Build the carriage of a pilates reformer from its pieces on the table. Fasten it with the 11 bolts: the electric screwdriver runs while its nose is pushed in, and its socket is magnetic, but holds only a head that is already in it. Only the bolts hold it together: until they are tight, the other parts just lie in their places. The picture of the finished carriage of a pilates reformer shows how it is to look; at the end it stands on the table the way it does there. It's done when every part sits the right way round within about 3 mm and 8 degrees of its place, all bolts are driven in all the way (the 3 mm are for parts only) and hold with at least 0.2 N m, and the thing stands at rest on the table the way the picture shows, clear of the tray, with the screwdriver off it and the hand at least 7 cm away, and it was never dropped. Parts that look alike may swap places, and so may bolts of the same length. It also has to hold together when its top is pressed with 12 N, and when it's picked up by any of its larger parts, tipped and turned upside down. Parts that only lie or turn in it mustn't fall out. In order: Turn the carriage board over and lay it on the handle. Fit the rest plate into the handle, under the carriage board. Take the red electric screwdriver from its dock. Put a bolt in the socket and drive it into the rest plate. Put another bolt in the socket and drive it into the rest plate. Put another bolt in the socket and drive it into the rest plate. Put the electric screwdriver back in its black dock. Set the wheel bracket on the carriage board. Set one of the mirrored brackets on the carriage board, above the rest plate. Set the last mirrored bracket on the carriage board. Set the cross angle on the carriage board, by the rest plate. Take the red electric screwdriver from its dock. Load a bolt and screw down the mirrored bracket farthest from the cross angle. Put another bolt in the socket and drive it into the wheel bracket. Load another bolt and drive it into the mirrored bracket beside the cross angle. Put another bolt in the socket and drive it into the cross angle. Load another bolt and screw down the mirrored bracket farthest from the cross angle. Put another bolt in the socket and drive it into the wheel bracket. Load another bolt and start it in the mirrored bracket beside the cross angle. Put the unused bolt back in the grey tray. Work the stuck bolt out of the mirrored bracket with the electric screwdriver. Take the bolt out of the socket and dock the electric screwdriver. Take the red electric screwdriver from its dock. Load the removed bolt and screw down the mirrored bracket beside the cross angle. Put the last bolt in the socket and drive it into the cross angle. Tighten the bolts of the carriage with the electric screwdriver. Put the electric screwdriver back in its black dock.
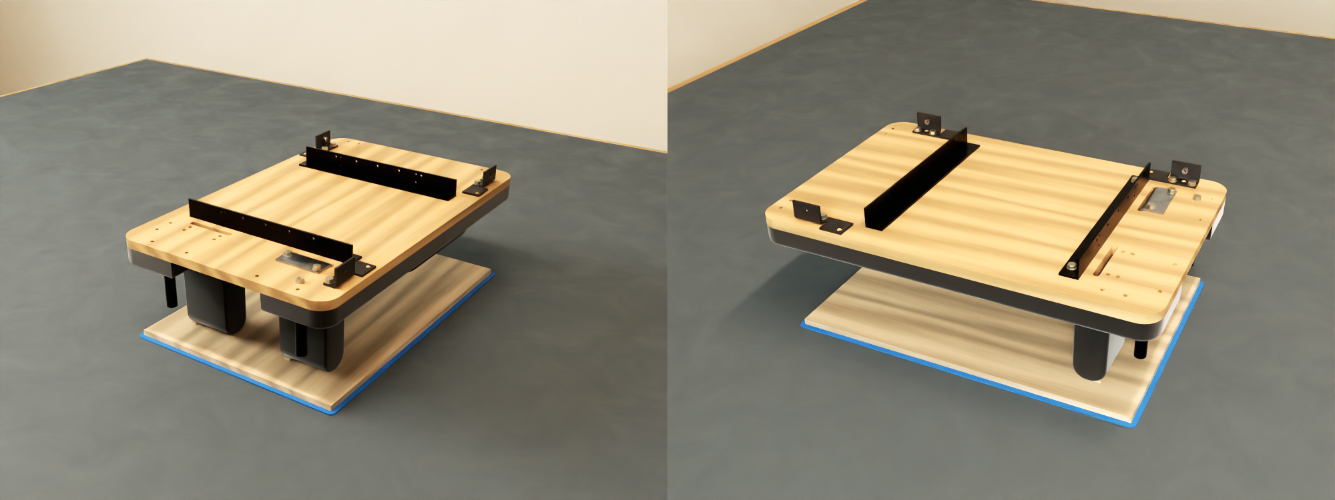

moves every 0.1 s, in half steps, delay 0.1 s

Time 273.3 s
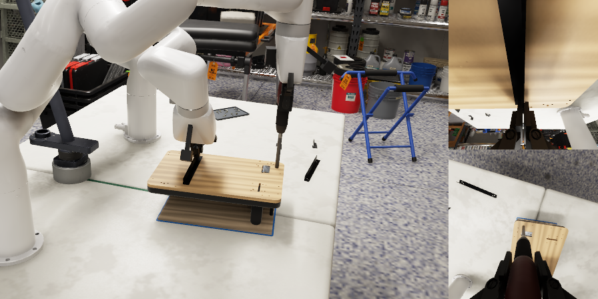C524 R538586514500600500500500400033e447533462 L488623523506588547401499514001e405542561

R500514500 L500502500e498506496
R500514500
R501514498502502501500 L500504500
R500512500
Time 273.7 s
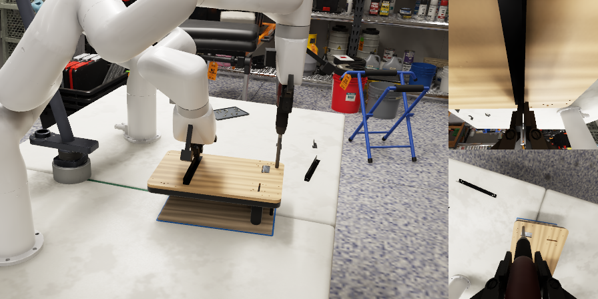C524 R538586514500600500502500400034e447533461 L488623523506588547401499514001e404543560

R500510500
R498504499
R498502499
R498500499 L500502500
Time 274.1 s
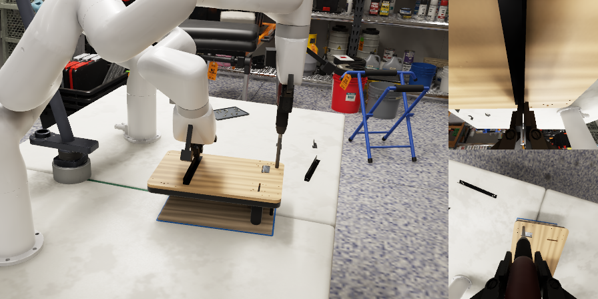C524 R539585514500600501500501400034e446532461 L488623523506588547401499514001e404543560

R498502499 L500500500
R497500501
hold
R500500500
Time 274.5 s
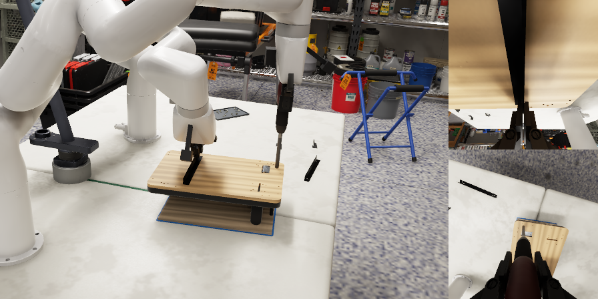C524 R538585513499600501500501400034e447532461 L488623523506588547401499514001e404543560

hold
hold
hold
hold
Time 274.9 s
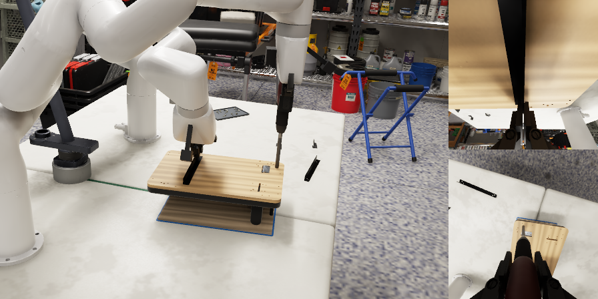C524 R538585513499600501500501400034e447533461 L488623523506588547401499514001e404543560

hold
hold
hold
hold
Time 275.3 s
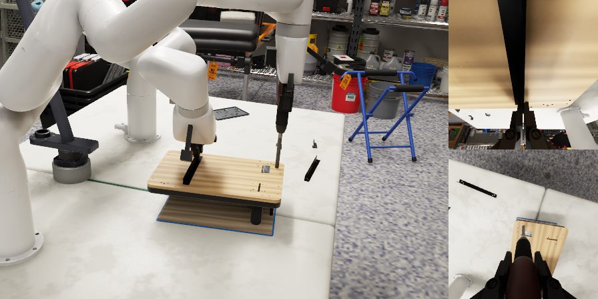C524 R538585513499600501500501400034e447533461 L488623523506588547401499514001e404543560

hold
hold
hold
hold
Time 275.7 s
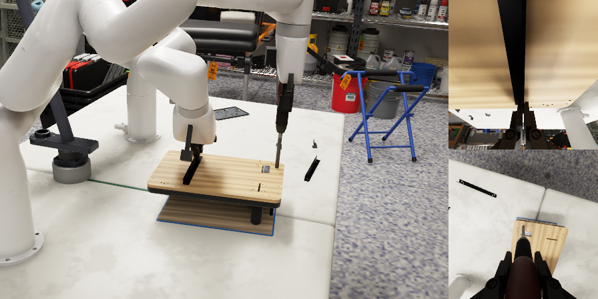C524 R538585513499600501500501400034e447533461 L488623523506588547401499514001e404543560

hold
R500500500
hold
hold
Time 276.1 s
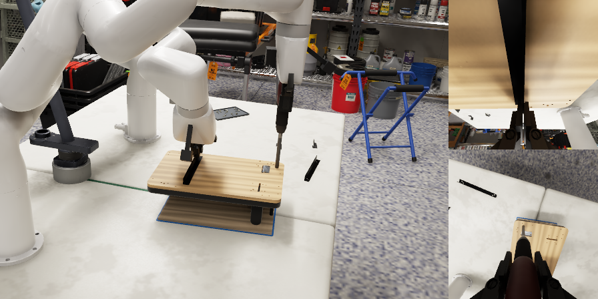C524 R538585513499600501500501400034e447533461 L488623523506588547401499514001e404543560

hold
hold
hold
hold
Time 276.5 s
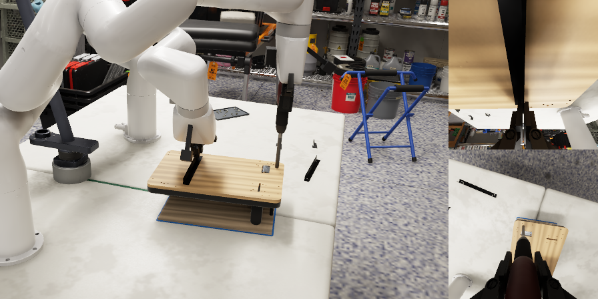C524 R538585513499600501500501400034e447533461 L488623523506588547401499514001e404543560

hold
hold
hold
hold
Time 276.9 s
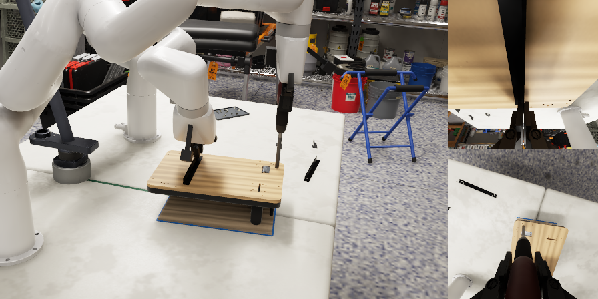C524 R538585513499600501500501400034e447533461 L488623523506588547401499514001e404543560

hold
hold
hold
hold
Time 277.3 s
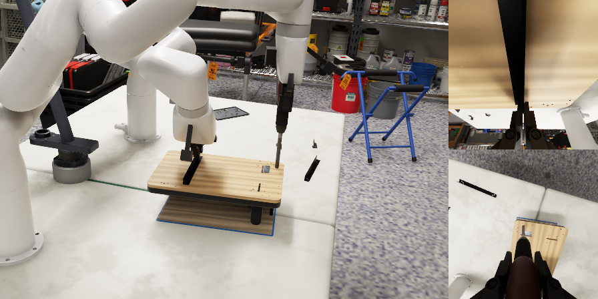C524 R538585513499600501500501400034e447533461 L488623523506588547401499514001e404543560

hold
hold
hold
hold
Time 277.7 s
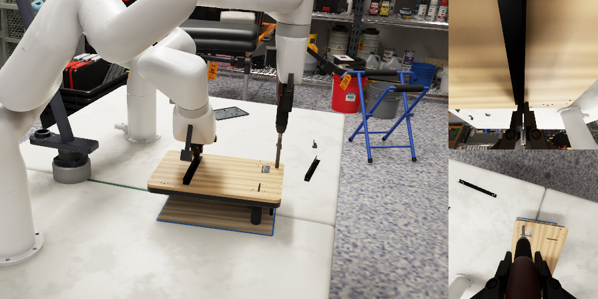C524 R538585513499600501500501400034e447533461 L488623523506588547401499514001e404543560

hold
hold
hold
R500502500
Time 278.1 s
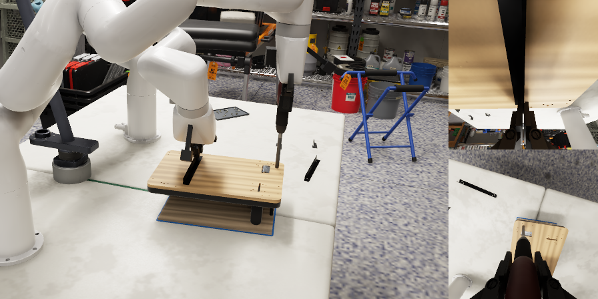C524 R538585513499600501500501400034e447533461 L488623523506588547401499514001e404543560

R500506500
R500510500
R500514500
R500512500 L500502500
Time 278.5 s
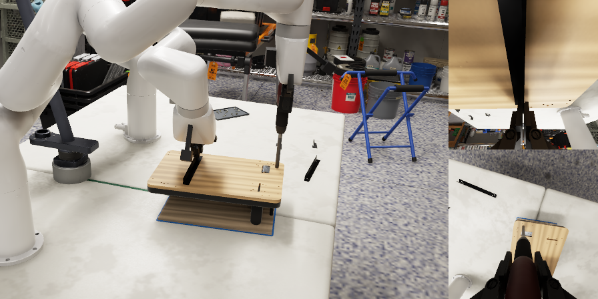C524 R538586514499600501501501400034e447533461 L488623523506588547401499514001e404543560

R500514500 L500504500
hold
R500512500
R500508500
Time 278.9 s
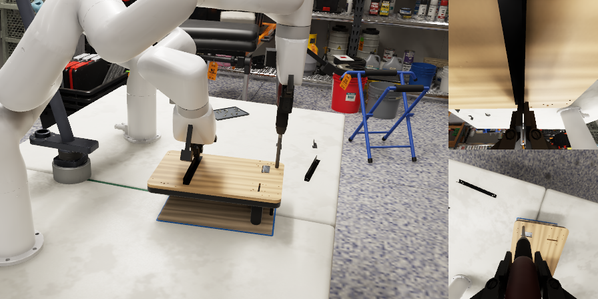C524 R538586514499600501500501400034e447533461 L488623523506588547401499514001e404543560

R500504500 L500502500
R500502500
R500500500 L500500500
R499500502
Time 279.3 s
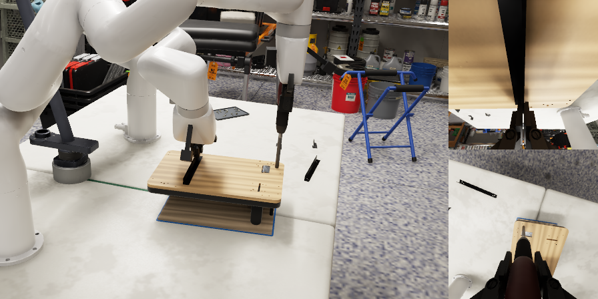C524 R539585514499600501500501400034e447533462 L488623523506588547401499514001e404543560

hold
R500500500
R500498500
hold
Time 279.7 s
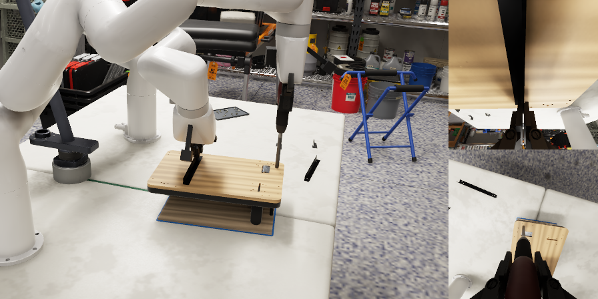C524 R539585514499600501500501400034e447533462 L488623523506588547401499514001e404543560

hold
hold
hold
hold
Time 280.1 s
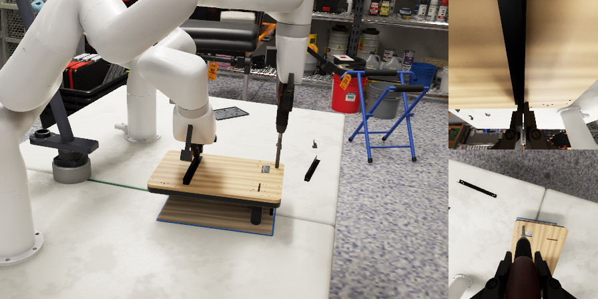C524 R538585514499600501500501400034e447533462 L488623523506588547401499514001e404543560

hold
hold
hold
hold
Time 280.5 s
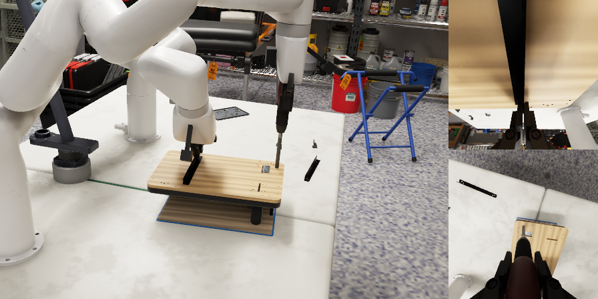C524 R538585514499600501500501400034e447533462 L488623523506588547401499514001e404543560

hold
hold
hold
hold
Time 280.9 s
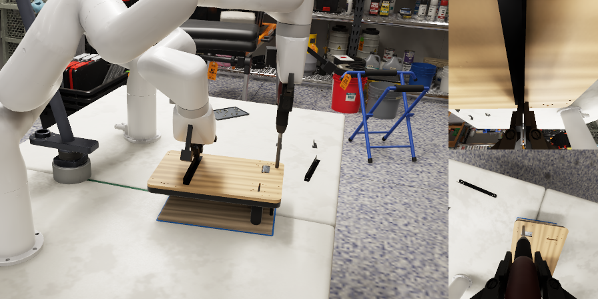C524 R538585514499600500500500400034e447533462 L488623523506588547401499514001e404543560

hold
hold
hold
hold
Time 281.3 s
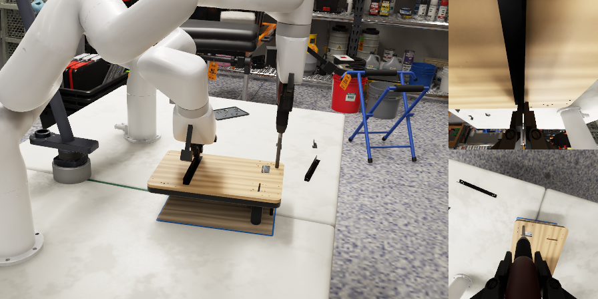C524 R538585514499600501500501400034e447533462 L488623523506588547401499514001e404543560

hold
hold
hold
hold
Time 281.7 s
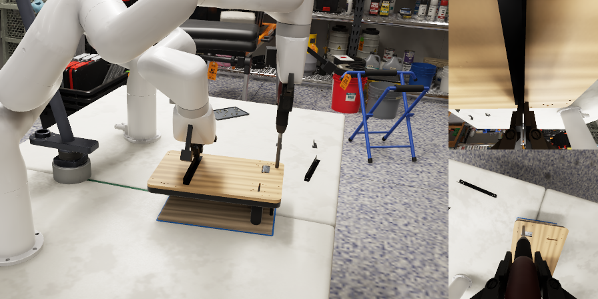C524 R538585514499600501500501400034e447533462 L488623523506588547401499514001e404543560

hold
hold
hold
hold
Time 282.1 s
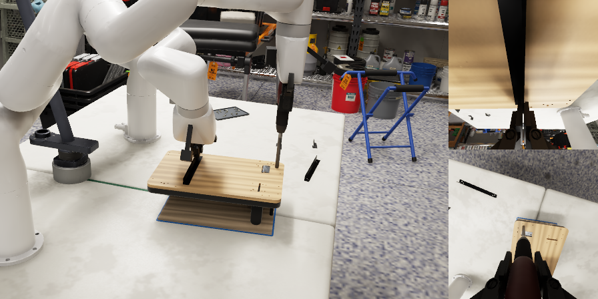C524 R538585514499600501500501400034e447533462 L488623523506588547401499514001e404543560

hold
hold
hold
hold
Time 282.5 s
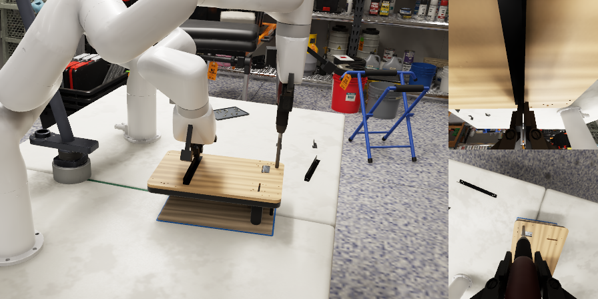C524 R538585514499600501500501400034e447533462 L488623523506588547401499514001e404543560

hold
hold
hold
hold
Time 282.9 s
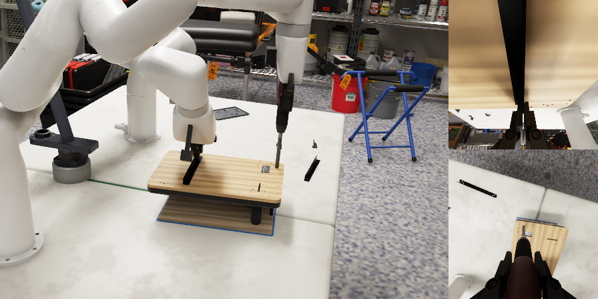C524 R538585514499600501500501400034e447533462 L488623523506588547401499514001e404543560

hold
hold
hold
hold
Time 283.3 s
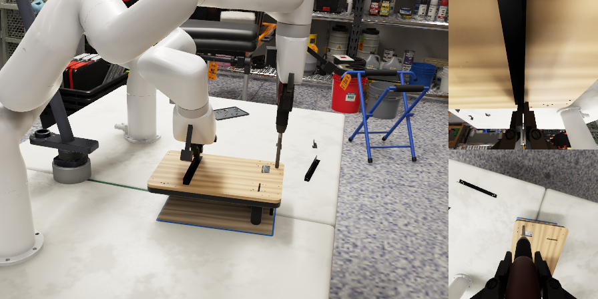C524 R539585514499600501500501400034e447533462 L488623523506588547401499514001e404543560

hold
hold
hold
hold
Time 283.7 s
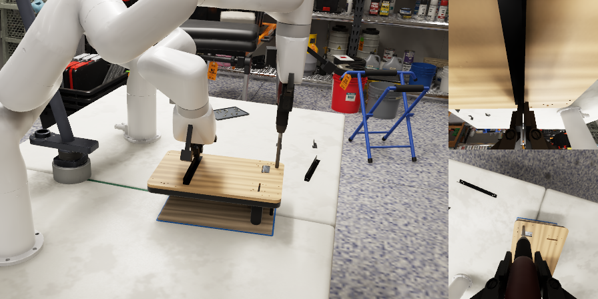C524 R538585514499600501500501400034e447533462 L488623523506588547401499514001e404543560

hold
hold
hold
hold
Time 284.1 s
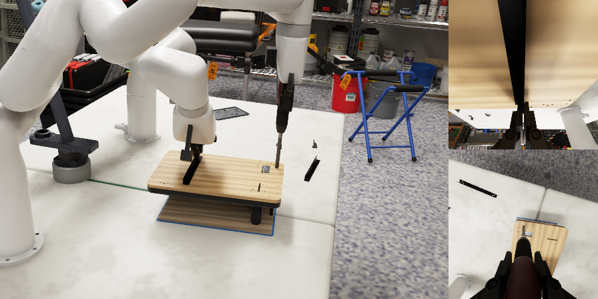C524 R538585514499600501500501400034e447533462 L488623523506588547401499514001e404543560

hold
hold
hold
hold
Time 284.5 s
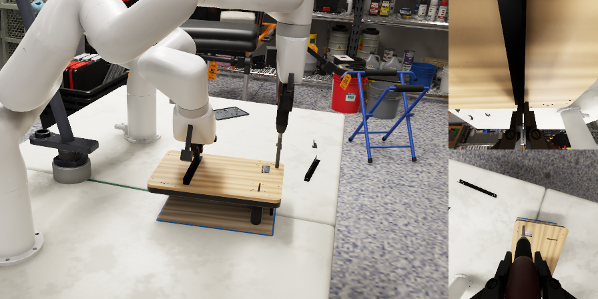C524 R538585514499600501500501400034e447533462 L488623523506588547401499514001e404543560

hold
hold
hold
hold
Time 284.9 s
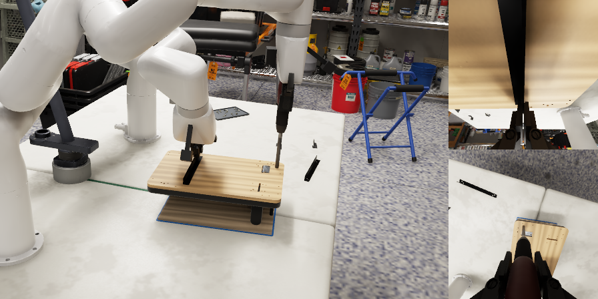C524 R538585514499600501500501400034e447533462 L488623523506588547401499514001e404543560

hold
hold
hold
hold
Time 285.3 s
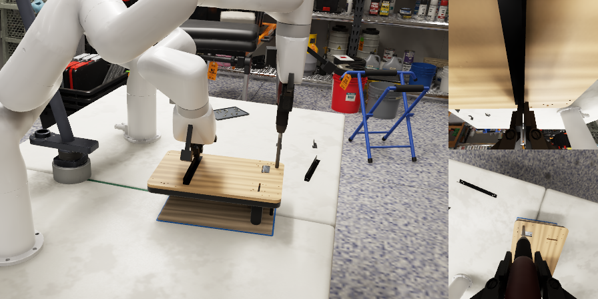C524 R538585514499600501500501400034e447533462 L488623523506588547401499514001e404543560

hold
hold
hold
L500498500500500500514
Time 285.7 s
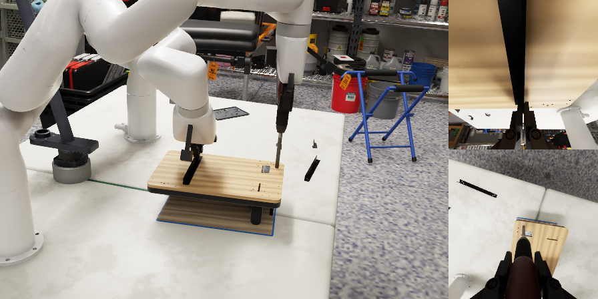C524 R538585514499600501500501400034e447533462 L488623523506588547401499514001e404543560

L500498500500500500508
hold
hold
L500500500
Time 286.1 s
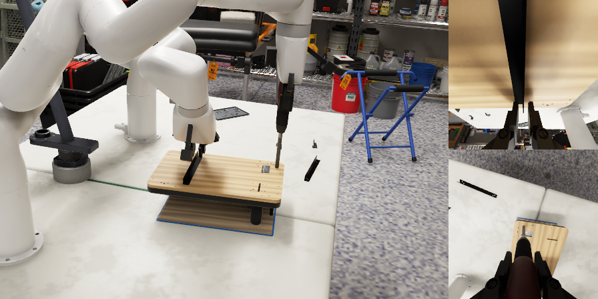C524 R538585514499600501500501400034e447533462 L488622523506588547401499514014e404543560

hold
hold
hold
L500498500
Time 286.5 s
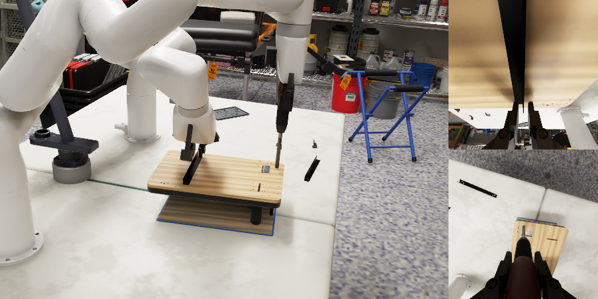C524 R538585514499600501500501400034e447533462 L488622523506588547401499514014e404543560

L500494500
L498488499
L498480499
L501472503
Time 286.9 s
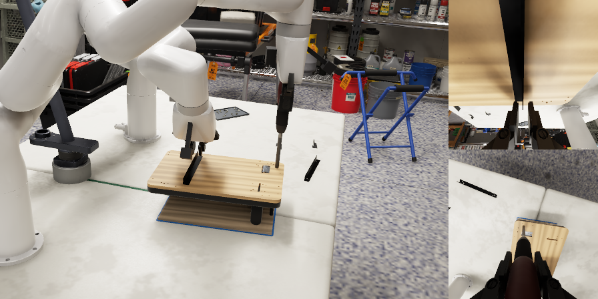C524 R538585514499600501500501400034e447533462 L487620523506588547401499514014e404542561

L504466509499496502500
L509470521499492502495e502490508
L519474536497486501500
L527486554496480500500
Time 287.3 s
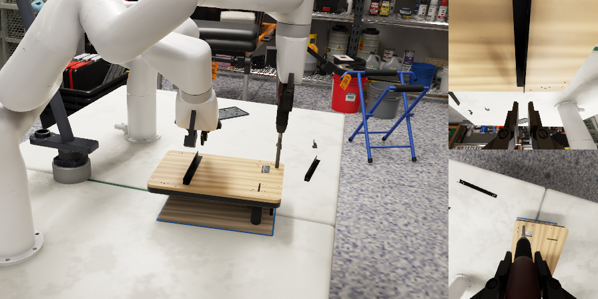C524 R538585514499600501500501400034e447533462 L490613529502589545400499507011e405539563

R500496500 L536496571493472501505e509490505
R500492500 L540508580493468501500
R500488500 L544512589494466499500
R498482499 L544514592494466499500
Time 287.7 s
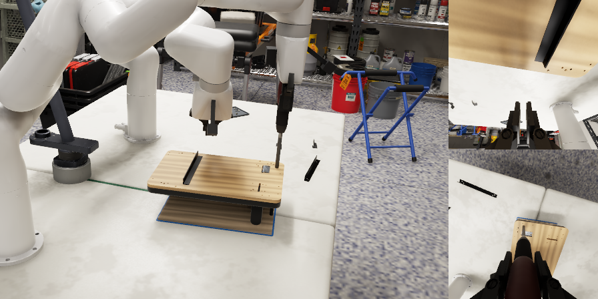C524 R538585514499600501500501400034e447533462 L497614544493591541401499487009e407537564

R496474500 L546514593492466498500e521494491
R487474499 L545514595492466498500
R473464499 L546518597493466496500
R457458494 L545518595493466496500
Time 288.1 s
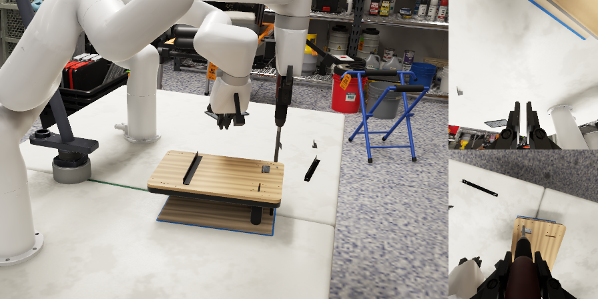C524 R535579513499600501500501400034e445531461 L506618564485593533407499463009e413535562

R437456489 L544516589493466496500e546494485
R421458489499500502500 L545514590493466496500
R413454492 L545512590494468494500
R412460489 L544510592494466494500
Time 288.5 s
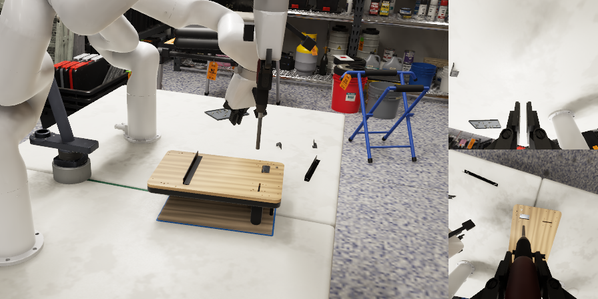C524 R520570511499600500500500400034e430520458 L516621584480595524419498441009e425533560

R419462488 L539512593494466494500e565492495
R431468495499500502500 L532512594495466493500
R449476496 L520514594495466493500
R466484495 L508516599495466493500
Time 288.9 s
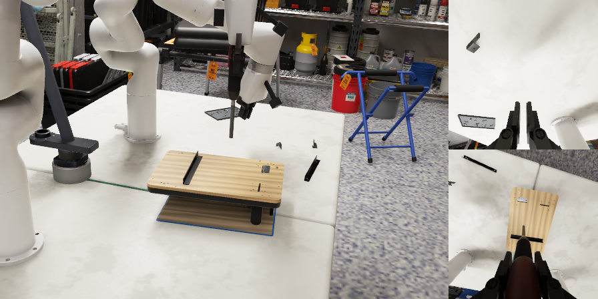C524 R505563510499600500500500400034e415514457 L522623604479597515437498422009e439531561

R486492497 L496516599495466493500
L493514602498466492500
L492516603498466492500e553494516
L494518603498466492500
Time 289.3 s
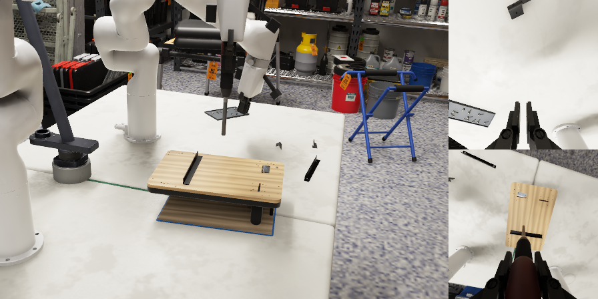C524 R504563509499600500500500400034e413514457 L520627628482598506461498408009e450529565

R500498500 L492516603498464492500
L492514603499464490500
L493514602500466491500
L493514602500466491500
